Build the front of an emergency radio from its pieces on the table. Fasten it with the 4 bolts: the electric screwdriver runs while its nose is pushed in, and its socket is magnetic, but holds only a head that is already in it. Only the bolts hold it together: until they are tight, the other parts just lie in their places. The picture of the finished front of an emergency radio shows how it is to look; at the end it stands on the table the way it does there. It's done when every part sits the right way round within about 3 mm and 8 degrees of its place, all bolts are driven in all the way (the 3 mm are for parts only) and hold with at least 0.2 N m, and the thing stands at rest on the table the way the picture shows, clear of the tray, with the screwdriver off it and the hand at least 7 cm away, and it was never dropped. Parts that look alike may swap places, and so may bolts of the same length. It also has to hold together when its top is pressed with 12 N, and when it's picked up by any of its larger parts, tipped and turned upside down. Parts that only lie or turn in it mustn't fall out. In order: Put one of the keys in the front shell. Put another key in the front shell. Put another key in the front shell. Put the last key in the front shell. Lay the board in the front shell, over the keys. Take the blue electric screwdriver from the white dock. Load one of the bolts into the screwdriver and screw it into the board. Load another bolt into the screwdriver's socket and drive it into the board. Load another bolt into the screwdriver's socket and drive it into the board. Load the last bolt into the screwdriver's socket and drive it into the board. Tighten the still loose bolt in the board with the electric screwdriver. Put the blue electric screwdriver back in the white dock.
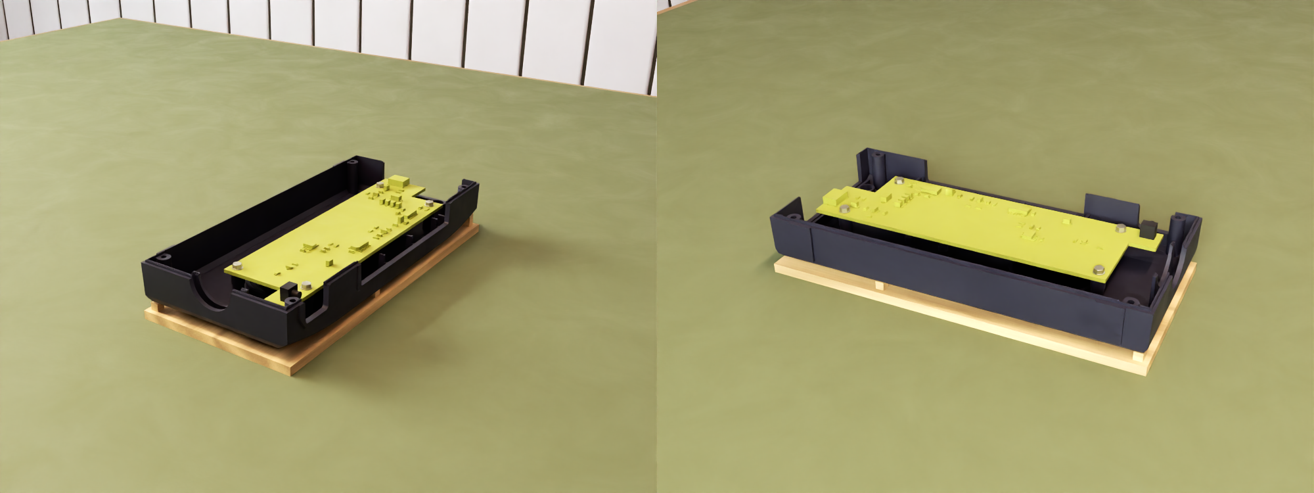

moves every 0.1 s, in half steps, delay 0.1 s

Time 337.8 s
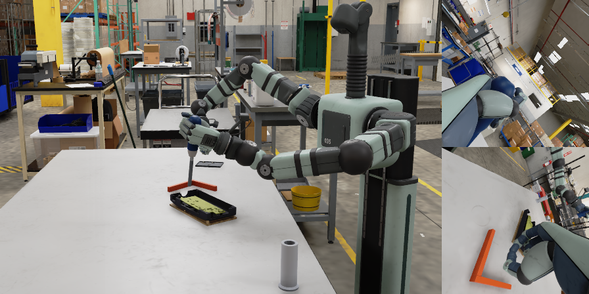C513 R482622736480597484542493410000t515532591i517542592m506538553r492537547e528540755 L473563596429458556558511581000t530447587i516470565m505473563r493477560e585583570

R514488415493500517500 L507508488
R512490414493500517500 L507510488r498487479
R511490412493500517500 L506512490501500502500
R512492414491498518500 L506512495
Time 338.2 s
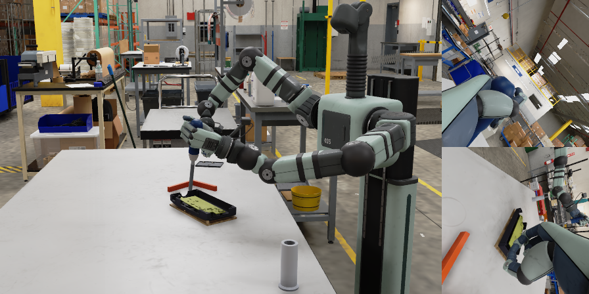C513 R484620718467592479543494410000t515532591i517542592m506538553r492537547e528531741 L474565593429458556557511581000t530447587i516470565m505473563r493477560e587584569

R512492416491498518500 L504512500
R513492418493500517500 L503508501
R512492416494500519500 L501508502
R511490412492500520500 L503506501
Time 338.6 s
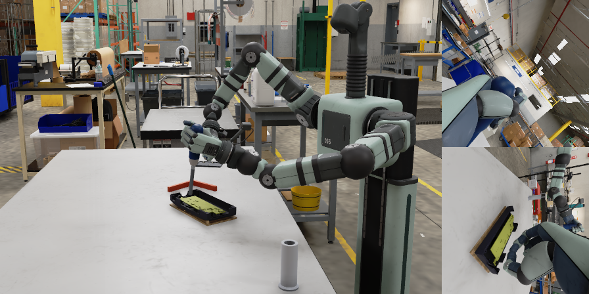C513 R486618699456586473544495411000t515532591i517542592m506538553r492537547e530526730 L474568593429457556557511581000t530447587i516470565m505473563r493477560e587586570

R509490413491500518500 L503504501
R512492414493500517500 L504504503
R513494413493498517500
R513492413491498518500
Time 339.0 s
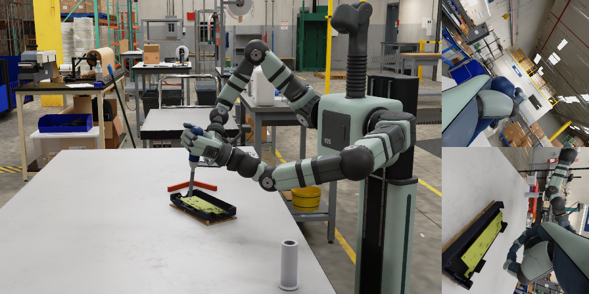C513 R487616680445577469545496411000t515532591i517542592m506538553r492537547e532524720 L474569593429457556557511581000t530447587i516470565m505473563r493477560e586587570

R512492416491500518500 Lr499487480
R511494417492500520500
R511494417494498519500
R512496416493498517500
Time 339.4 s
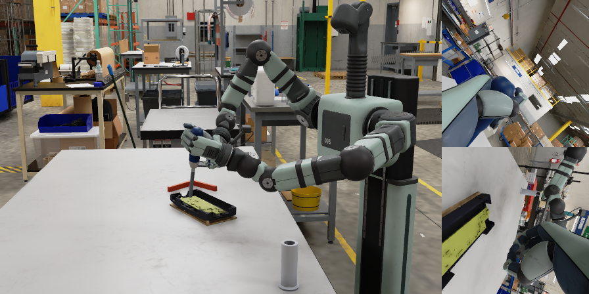C513 R488615661435567464546497411000t515532591i517542592m506538553r492537547e534524710 L474569593429457556557511581000t530447587i516470565m505473563r493477560e586587570

R512496414491500518500
R511494412491500518500t501510494i502490492
R509494413491498518500
R510496415491498518500
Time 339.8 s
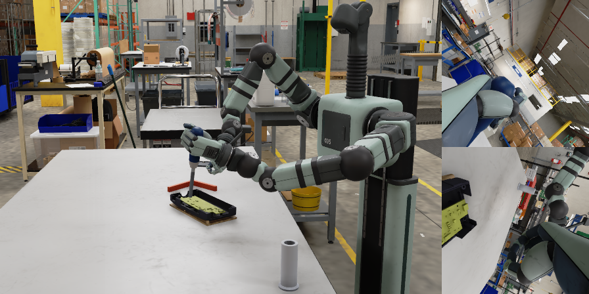C513 R490614642428556460547498412000t515532591i516542592m506538553r492537547e536526699 L474569593429457556557511581000t530447587i516470565m505473563r493477560e586587570

R511500417491500518500 L504498503
R512502416491500518500e504524458
R512502416491498518500e495526471
R511502419491498518500e488530479
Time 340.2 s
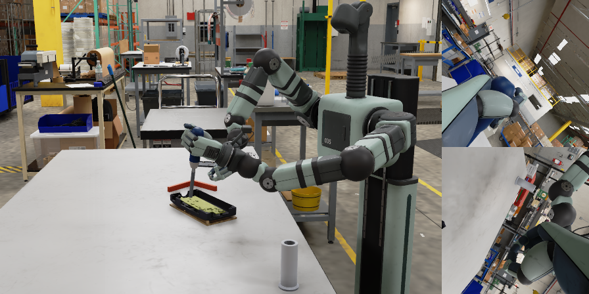C513 R492614623421544456548499412000t515532591i516542592m506538553r492537547e538530688 L475570593429457556557511581000t530447587i516470565m505473563r493477560e586587570

R511504421493500517500e485534478 Lr500487479
R511504426493500517500e481538480
R510504435494498514500e483540479
R509504445495498512500e486538480
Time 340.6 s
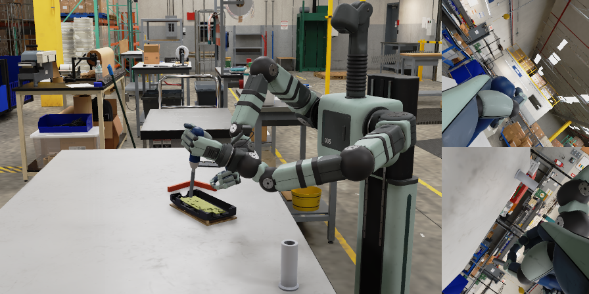C513 R493614605417531454549500413000t515532591i516542592m506538553r492537547e536537684 L475570593429457556557511581000t530447587i516470565m505473563r493477560e586587570

R507502459495500509500e485534487
R505502473496500506500
R502500486497500504500e488520499 Lr499487479
hold
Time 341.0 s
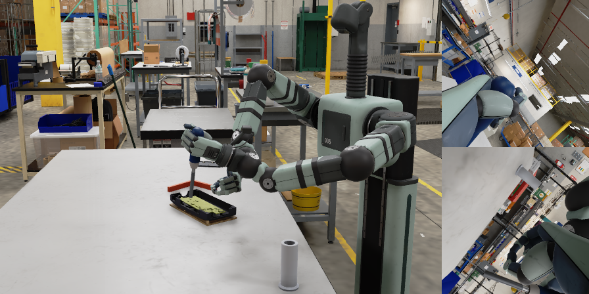C513 R494615597416525453549500413000t515532591i516542592m506538553r492537547e534543681 L475570593429457556557511581000t530447587i516470565m505473563r493477560e586587570

hold
hold
hold
Lr498487479
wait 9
Lr499487480
Li501493477
Lt497490494
hold
hold
hold
hold
hold
hold
hold
Lm500492478
Li500493477
Lt498489493
hold
Lm501492478r500487479
hold
hold
hold
hold
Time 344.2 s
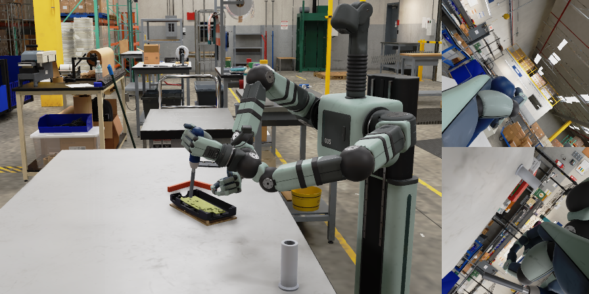C513 R494615596415525452549500413000t515532591i516542592m506538553r492537547e533544682 L475570593429457556557511581000t530447587i516470565m505473563r493477560e586587570

hold
Lr499487479
Lm500492478
hold
hold
hold
Lr498487479
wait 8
Lt499490493
Lr499487480
hold
hold
Lt498490494
hold
hold
hold
hold
hold
hold
R502504504t501510494
R502510504
R499518503 Lt497490494
R498526501500498500500
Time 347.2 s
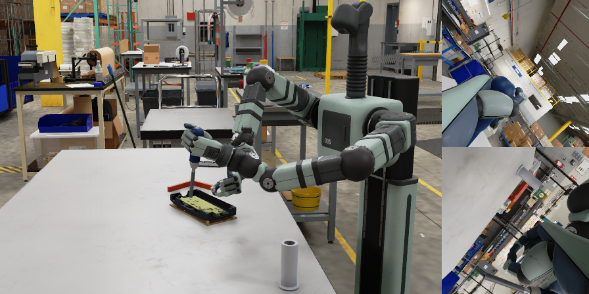C513 R494616597415525453549500413000t515532591i516542592m506538553r492537547e532545681 L475570593429457556557511581000t531447587i516470565m505473563r493477560e586587570

R494526501498496501500
R487524502498492501500 Lr500487479
R477516502500488500500
R468508502500482500500 Li501493477
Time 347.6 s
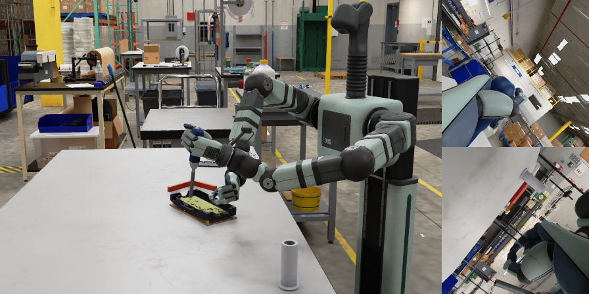C513 R492622596417524450552500414000t515532591i516542592m506538553r492537547e531550679 L475570593429457556557511581000t530447587i516470565m505473563r493477560e586587570

R462500501500480500500
R460496500498478501500i502490493
R460496500498478501500
R463496502500480500500
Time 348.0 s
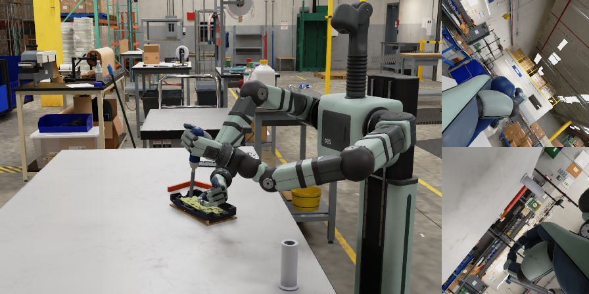C513 R485623595425524439563500423000t515532591i516542592m506538553r492537547e527557681 L475570593429457556557511581000t530447587i517470565m505473563r493477560e586587570

R472494502500486500500 Lr499487479
R481494503498490501500
R493494504500494500500
R499492503
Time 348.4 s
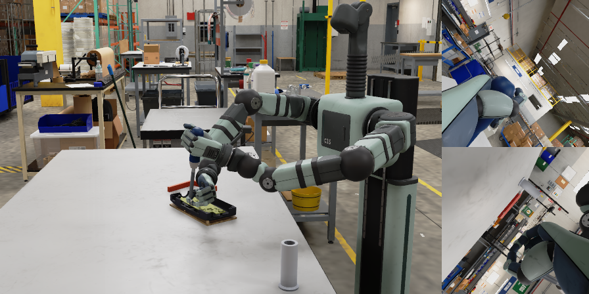C513 R478623595432524430572500430000t515532590i516542592m506538553r492537547e523564683 L475570593429457556557511581000t530447587i517470565m505473563r493477560e586587570

Lr498487480
Li500493477
hold
hold
hold
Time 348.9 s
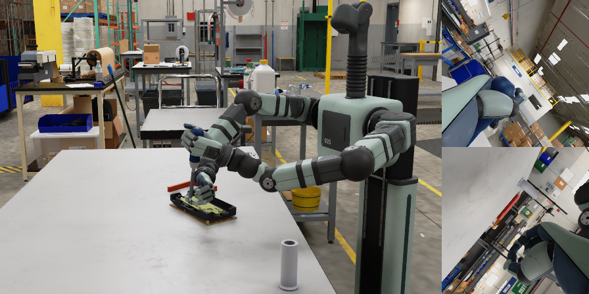C513 R478622595433524430572500431000t515532590i516542592m506538553r492537547e523564683 L475570593429457556557511581000t530447586i516470565m505473563r493477560e586587570

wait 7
Lt498490493r499487479
hold
hold
hold
R502496504
hold
R500494504
R501490506
R501488506
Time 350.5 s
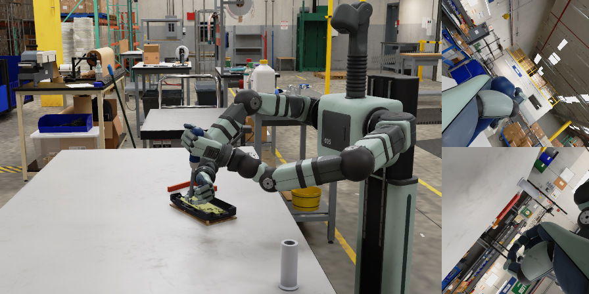C513 R478621595433524430572500431000t515532590i516542592m506538553r492537547e523563684 L475570593429457556557511581000t530447586i516470565m505473563r493477560e586587570

R500490504
R502492504 Lr500487480
R502492504
hold
